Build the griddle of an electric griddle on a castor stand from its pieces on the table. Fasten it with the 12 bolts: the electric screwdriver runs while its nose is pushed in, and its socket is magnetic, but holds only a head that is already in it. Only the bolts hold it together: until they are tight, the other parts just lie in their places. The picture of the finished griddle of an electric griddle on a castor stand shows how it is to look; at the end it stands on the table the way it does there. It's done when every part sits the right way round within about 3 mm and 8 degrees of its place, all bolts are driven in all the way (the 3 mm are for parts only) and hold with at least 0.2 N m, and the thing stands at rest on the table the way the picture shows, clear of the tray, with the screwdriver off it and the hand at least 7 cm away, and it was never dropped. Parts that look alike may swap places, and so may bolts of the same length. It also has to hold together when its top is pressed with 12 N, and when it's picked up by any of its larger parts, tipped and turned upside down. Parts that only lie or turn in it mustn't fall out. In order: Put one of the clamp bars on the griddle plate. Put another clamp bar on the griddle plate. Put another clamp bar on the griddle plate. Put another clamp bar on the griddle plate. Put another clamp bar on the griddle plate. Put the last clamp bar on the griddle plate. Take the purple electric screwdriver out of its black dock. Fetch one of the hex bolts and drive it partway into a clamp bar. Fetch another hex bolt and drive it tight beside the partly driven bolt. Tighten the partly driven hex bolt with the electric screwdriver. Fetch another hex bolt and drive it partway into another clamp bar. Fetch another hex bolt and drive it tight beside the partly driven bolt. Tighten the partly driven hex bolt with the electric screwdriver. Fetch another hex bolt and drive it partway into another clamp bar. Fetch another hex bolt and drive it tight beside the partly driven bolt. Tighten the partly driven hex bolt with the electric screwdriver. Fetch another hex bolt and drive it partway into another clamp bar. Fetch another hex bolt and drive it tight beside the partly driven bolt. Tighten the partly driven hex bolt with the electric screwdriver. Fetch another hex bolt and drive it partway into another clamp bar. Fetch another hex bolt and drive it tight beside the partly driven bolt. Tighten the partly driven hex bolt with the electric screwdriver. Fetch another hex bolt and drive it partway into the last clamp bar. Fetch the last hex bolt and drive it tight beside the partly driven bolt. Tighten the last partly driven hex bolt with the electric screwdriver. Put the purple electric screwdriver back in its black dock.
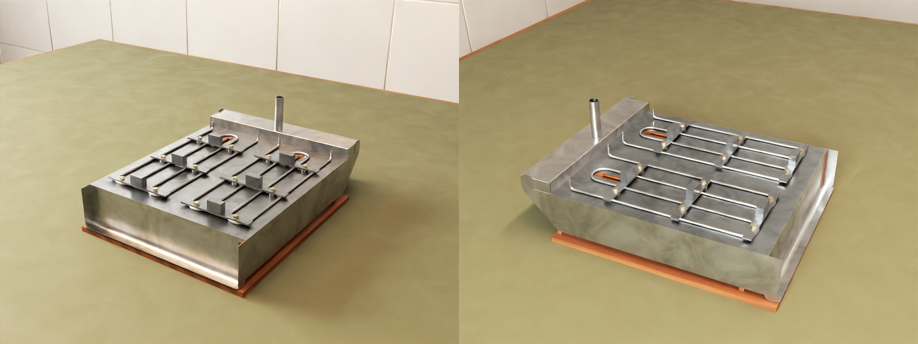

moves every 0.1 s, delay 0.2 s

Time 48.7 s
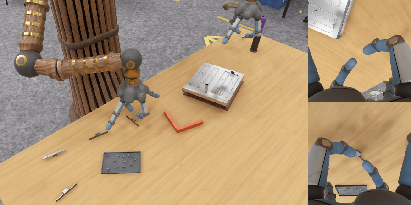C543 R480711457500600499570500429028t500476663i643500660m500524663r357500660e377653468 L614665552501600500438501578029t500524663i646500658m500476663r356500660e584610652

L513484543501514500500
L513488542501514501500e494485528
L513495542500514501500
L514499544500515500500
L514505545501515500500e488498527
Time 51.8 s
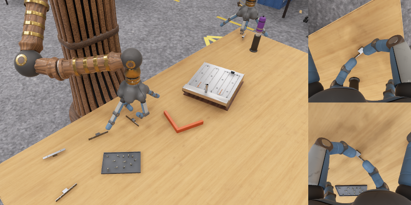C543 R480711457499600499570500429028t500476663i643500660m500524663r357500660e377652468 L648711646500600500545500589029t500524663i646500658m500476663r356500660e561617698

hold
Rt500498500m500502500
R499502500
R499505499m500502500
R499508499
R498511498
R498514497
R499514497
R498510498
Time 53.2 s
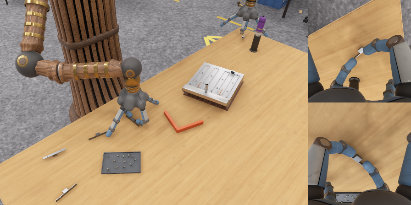C543 R479720455499600499570500429033t500474663i643500660m500526663r357500660e376655470 L648711646500600500545500589029t500524663i646500658m500476663r356500660e561617698

R495497496
R495496496
R496496497
hold
hold
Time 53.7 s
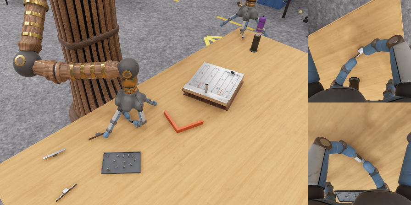C543 R477719452500600499570500429033t500474663i643500660m500526663r357500660e374654470 L648711646500600500545500589029t500524663i646500658m500476663r356500660e561617698

R499499500
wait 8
R498500500
hold
hold
Rt500503500i503500497m500497500r497500498
Rt500505500m500495500
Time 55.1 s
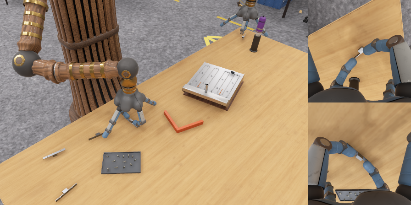C543 R476718452499600499570500429033t500474663i643500660m500526663r357500660e374654470 L648711646500600500545500589029t500524663i646500658m500476663r356500660e561617698

Rt500505500
Rt500505500i503500497m500495500
Rt500505500m500495500
Rt500505500m500495500
Rt500505500m500495500
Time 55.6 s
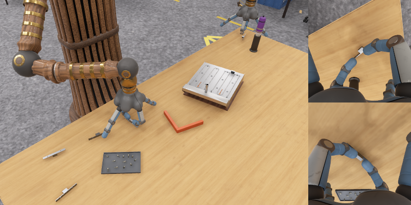C543 R476718452499600499570500429020t500480663i643500661m500520663r354500658e374654470 L648711646500600500545500589029t500524663i646500658m500476663r356500660e561617698

Rt500505500m500495500
Rt500501499m500499499
Rt500502497i502500499m500496496r503500503
Ri498500502r507500506
Rt500503498i496500504m500495497r508500506
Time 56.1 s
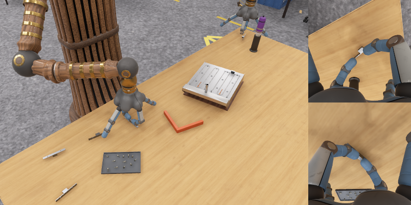C543 R476718452500600499570500429012t500485664i642500661m500517664r354500658e374654470 L648711646500600500545500589029t500524663i646500658m500476663r356500660e561617698

Ri494500505m500496498r508500506
Ri495500504r508500506
Rr507500505
Ri499500501r508500505
Rr506500504
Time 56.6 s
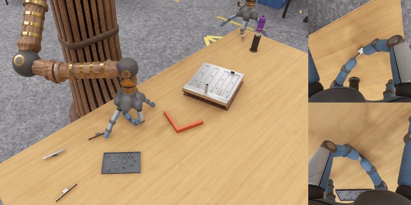C543 R476718452499600499570500429011t500485663i636500666m500516662r366500667e374654470 L648711646500600500545500589029t500524663i646500658m500476663r356500660e561617698

Rr504500503
hold
R499499500
R499498500i499500500
R499495500
R501489502i499500501e504495494
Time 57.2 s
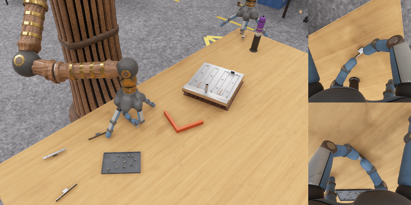C543 R476718452499600499570500429011t500485663i636500666m500516662r373500672e374654470 L648711646500600500545500589029t500524663i646500658m500476663r356500660e561617698

R506485505i495500503
R515483510501499500500i495500503
R524481515501497500500i500500499
R531481521500497500500
R536482524500497500500e538492492
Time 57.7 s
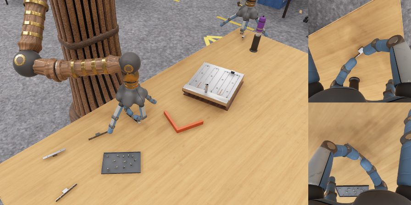C543 R480712454500600500571500429011t500485663i628500671m500516663r373500672e377652468 L648711646500600500545500589029t500524663i646500658m500476663r356500660e561617698

R537484526500496500500
R537485526500496499500
R537485525500497499500e541491497
R538485525500497499500
R539487526500496499500
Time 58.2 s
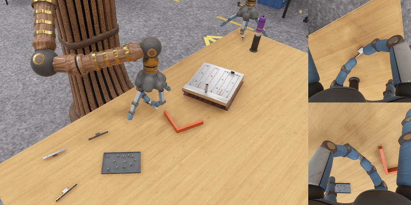C543 R500703467499600500575501434011t500485663i628500671m500516663r373500672e397649464 L648712646500600500545500589029t500524663i646500658m500476663r356500660e561617698

R539489527500496499500e544489502
R538489527500496499500
R537490527500496499500
R537492526500497499500
R536495525500497499500e540487510
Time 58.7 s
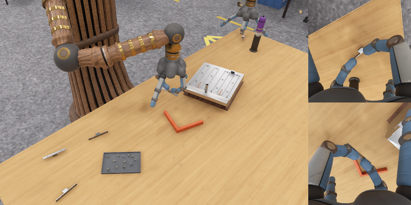C543 R522697481499600500579501439011t500485663i629500671m500516663r373500672e421643464 L648712646500600500545500589029t500524663i646500658m500476663r356500660e561617698

R536497524500496499500
R536498524500496499500
R536500525500497499500
R535501525500497498500e537488518
R530503521500497498500
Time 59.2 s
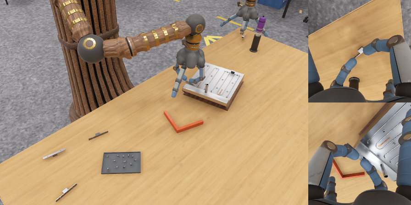C543 R543694495498600500583501445011t500485663i629500671m500516663r373500672e443636471 L648711646500600501545500589029t500524663i646500658m500476663r356500660e561617698

R522506516
R512506509500499499500
R504504503
R500501500
hold
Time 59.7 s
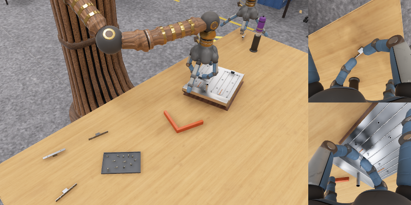C543 R558697505499600500585501448011t500485663i629500671m500516663r373500672e458632479 L648712646500600500545500589029t500524663i646500658m500476663r356500660e560617698

hold
R499499500500500499500
hold
hold
R498499500
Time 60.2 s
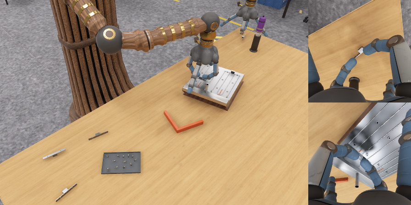C543 R559697505499600500586501448011t500485663i629500671m500516663r373500672e457633479 L648711646500600500545500589029t500524663i646500658m500476663r356500660e560617698

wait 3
R499501501
R500502501500499500500
R500504502
R501506502
R501507502
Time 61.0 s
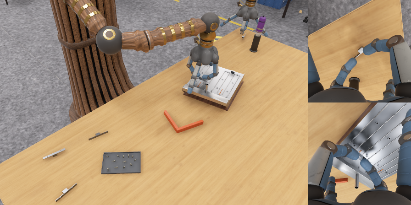C543 R559698505500600500586500449011t500485663i629500671m500516663r373500672e457633479 L648711646500600500545500589029t500524663i646500658m500476663r356500660e560617698

R501507502
R500505501
R499503500
R498502500
R498501500
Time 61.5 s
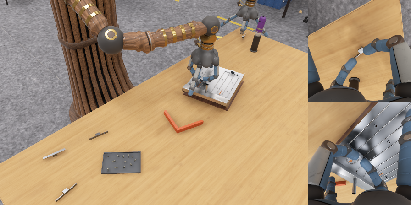C543 R560702506500600500586500449011t500485663i629500671m500516663r373500672e458634481 L648711646500600500545500589029t500524663i646500658m500476663r356500660e560617698

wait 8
Rt500502499i505500496
Rt500501499i502500499m500499499
Rt500499500i501500500m500501500
hold
Rt500497500m500503500
Rt500493500i507500495m500507500r492500495
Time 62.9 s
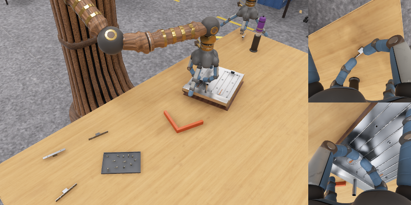C543 R560703506500600500586500449011t500485663i629500671m500516662r373500672e458635481 L648711646500600500545500589029t500524663i646500658m500476663r356500660e560617698

Rt500492500i512500491m500507500r487500491
Ri512500491r487500491
Ri510500492r490500492
Ri506500494r493500494
Ri504500496r495500496
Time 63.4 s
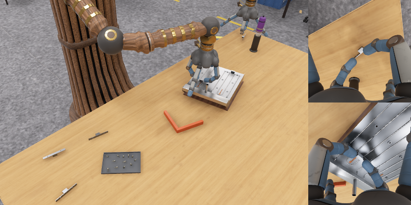C543 R560703506500600500586500449027t500477663i639500664m500523662r362500664e458635481 L648711646500600500545500589029t500524663i646500658m500476663r356500660e560617698

Ri503500497
Ri503500497
hold
R499497500
R499493500i503500497
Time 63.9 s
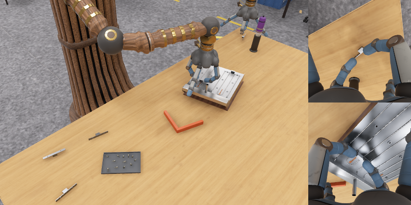C543 R560703506500600500586500449028t500476663i641500662m500524663r355500658e458635481 L648711646500600500545500589029t500524663i646500658m500476663r356500660e560617698

R499489499i503500497
R494485495500498500500i503500497e500492494
R488483489500497500500i503500497
R480486481500495500500
R473491474500493500500i505500496
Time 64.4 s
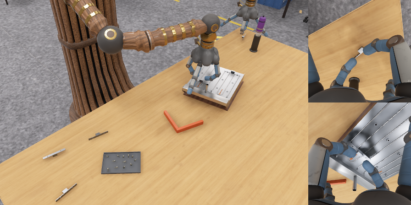C543 R559699505500600500587500450028t500476663i638500664m500524663r354500658e458633480 L648712646500600500545500589029t500524663i646500658m500476663r356500660e560617698

R470495471500492500500e474501480
R469498470500491501500
R468501469500491501500i505500496
R467502468500491501500i504500496e470502482
R467502468500491501500
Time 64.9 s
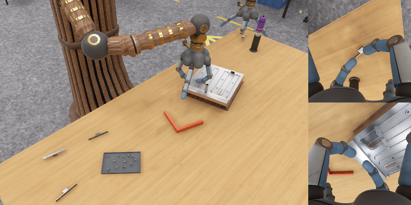C543 R546694492500600499593499462028t500476663i642500662m500524663r354500658e444634469 L648711646500600500545500589029t500524663i646500658m500476663r356500660e560617698

R468502469500491501500i504500496
R467501469500491501500e470498486
R467501468500491500500
R466502467500491500500
R466503467500491501500e469496489
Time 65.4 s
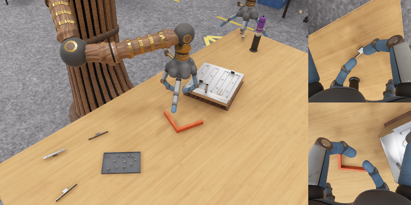C543 R528696474500600499598500479028t500476663i642500661m500524663r354500658e425635460 L648711646500600500545500589029t500524663i646500658m500476663r356500660e560617698

R467503467500491501500
R468503467500491501500
R467504467500491501500
R466503467500491500500e470494492
R466504468500491500500
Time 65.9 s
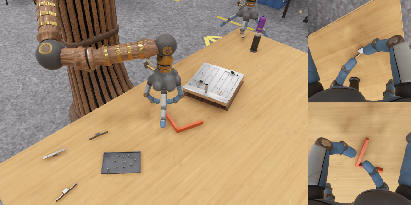C543 R510698457500600499600500497028t500476663i642500661m500524663r354500658e406634455 L648711646500600500545500589029t500524663i646500658m500476663r356500660e561617698

R466505468500491500500
R466503467500491500500
R466502467500491501500e474491496
R466503468500491501500
R467504468500491500500
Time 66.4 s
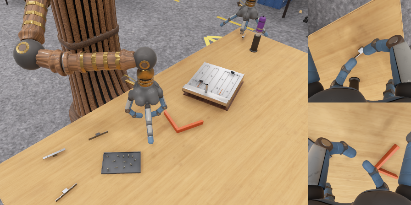C543 R492700439500600500599500515028t500476663i642500661m500524663r354500658e388632452 L648711646500600500545500589029t500524663i646500658m500476663r356500660e561617698

R467503467500491500500e478491498
R466502466500491500500
R465502466500491500500
R466504467500491500500
R468504468499491500500e485491498
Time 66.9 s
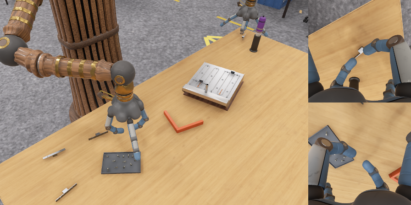C543 R474702421499600500594501533028t500476663i642500661m500524663r354500658e374627451 L648711646500600500545500589029t500524663i646500658m500476663r356500660e561617698

R470504470499491500500
R470504470500491500500
R467504469500492500500
R466504468499492500500e489492499
R466504468499491500500
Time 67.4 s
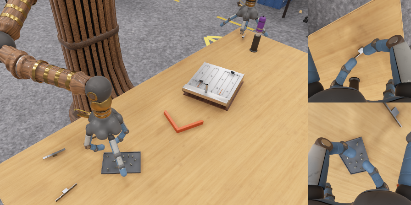C543 R457705404499600501587500549028t500476663i642500661m500524663r354500658e365624451 L648711646500600500545500589029t500524663i646500658m500476663r356500660e561617698

R467504469500490500500
R467504468499491500500
R467505467499491500500e498493498
R467506468499491500500
R469507470499492500500
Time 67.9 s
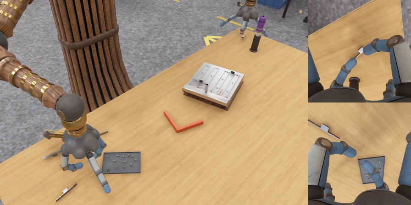C543 R439707386499600501577500564028t500476663i642500661m500524663r354500658e359620451 L648711646500600500545500589029t500524663i646500658m500476663r356500660e561617698

R473507474499493500500
R480505480499494500500
R486502487499496500500e505496497
R493500494
R497499499
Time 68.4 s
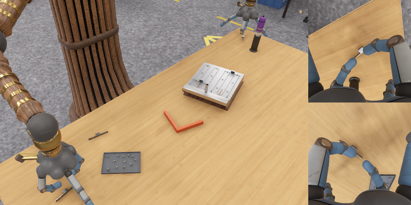C543 R423711371500600501566500575028t500476663i642500661m500524663r354500658e360618450 L648711646500600500545500589029t500524663i646500658m500476663r356500660e561617698

hold
hold
hold
hold
hold
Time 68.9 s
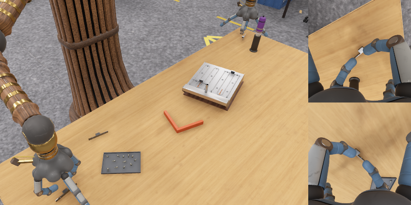C543 R422711369499600500565500576028t500476663i642500661m500524663r354500658e360617450 L648711646500600500545500589029t500524663i646500658m500476663r356500660e561617697

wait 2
Lt500501500m500499500
L499501500t500502500m500498500
L499503500
L499507500
L500511500
L500513499
L500513499
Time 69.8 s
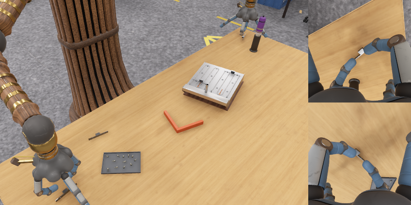C543 R422711369499600500565500576028t500476663i642500661m500524663r354500658e360617450 L648714646499600500545500589032t500526663i646500658m500474663r356500660e561618697

L501511499
L502507499
L502503499
L503500498
L504498497
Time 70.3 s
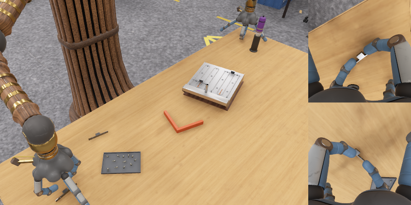C543 R422711369499600500565501576028t500476663i642500661m500524663r354500658e360617450 L649720645499600500545500590033t500526663i646500658m500474663r356500660e561621694

L505497497
L504496498
L504496498
L503496499
L502497499
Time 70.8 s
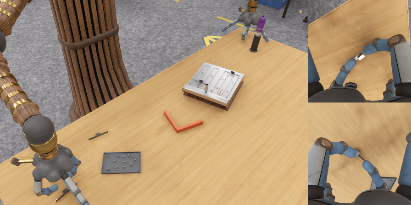C543 R422711369499600500565500576028t500476663i642500661m500524663r354500658e359617450 L652719644499600500545500589033t500526663i646500658m500474663r356500660e563621691

hold
L500498500
L499498501500499500500
hold
hold
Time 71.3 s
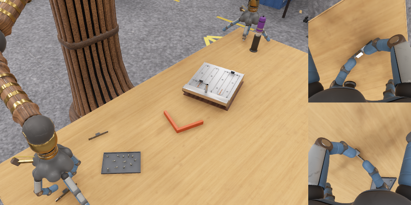C543 R422711369499600500565500576028t500476663i642500661m500524663r354500658e359617450 L653718643500600500545500590033t500526663i646500658m500474663r356500660e564620690

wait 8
Lt500497500m500503500r498500498
Lt500495500m500505500
Lt500495500m500505500
Lt500495500m500505500r497500497
Lt500495500m500505500
Lt500495500m500505500
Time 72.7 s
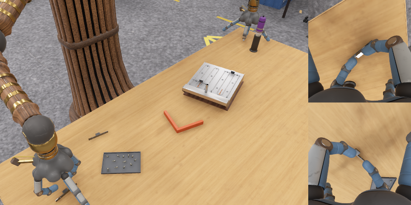C543 R422711369499600500565500576028t500476663i642500661m500524663r354500658e359617450 L653718643499600500544500590024t500522663i646500658m500478663r357500661e564620690

Lt500495500m500505500
Lt500495500m500505500
Lt500499500m500501500
Lt500498498i498500502m500504497r497500498
Lt500498497i493500506m500505495r501500501
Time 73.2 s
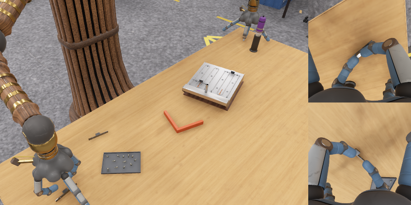C543 R422711369499600500565500576028t500476663i642500661m500524663r354500658e359617450 L653718643499600500544500590012t500515664i646500658m500484664r358500661e564620690

Lt500497497m500506496r504500503
Lt500496498i492500506m500505497r506500505
Li492500506r505500504
Li492500506r505500504
Li492500505r503500502
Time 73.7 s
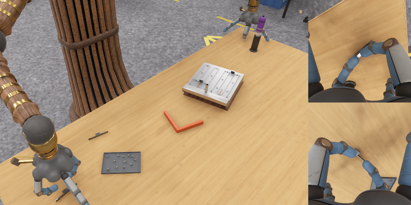C543 R422711369499600500565500576028t500476663i642500661m500524663r354500658e360617450 L653718643499600500544500590011t500515663i639500664m500485663r361500664e564620690

hold
Li496500502r501500501
Li498500501r503500502
hold
Lr501500500
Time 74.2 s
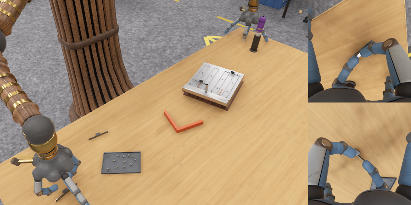C543 R422711369499600500565500576028t500476663i642500661m500524663r354500658e360617450 L653718643499600501544500590011t500515663i628500671m500484663r365500667e564620690

Lr501500501
Lr503500501
Lr503500502
Lr500500499
L499498500r503500501
L499494500e502495501
L498486499
